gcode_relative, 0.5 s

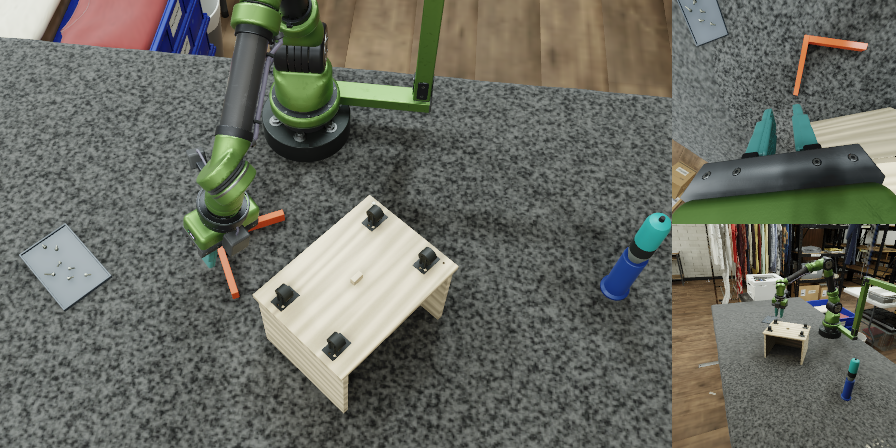R 389 -66 174, -5 -21 -98, -73 67 -11, 26. Camera 894 192 1108, -52 -8 -85, -13 99 -1

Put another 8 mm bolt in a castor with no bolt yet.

G91 G1 X6.1 Y-120.1 Z-36.8 A-13.0 B9.9 C-2.8 S26.0
